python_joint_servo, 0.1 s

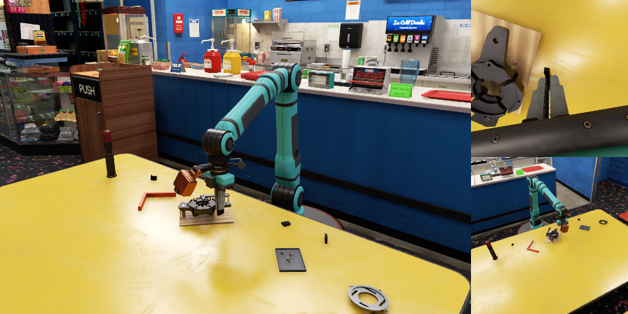R joints 5 3 108 1 69 20, 671 -53 849, 1 2 -100, 44 90 3, 5. Base. Camera 1694 492 1424, -85 -41 -33, -43 90 0
arm.servo_j([0.094, 0.060, 1.879, 0.018, 1.197, 0.355])
arm.gripper.move(0.005)
base.move(0.000, 0.000, 0.000)

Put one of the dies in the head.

arm.servo_j([0.222, 0.076, 1.823, 0.119, 1.240, 0.073])
arm.gripper.move(0.000)
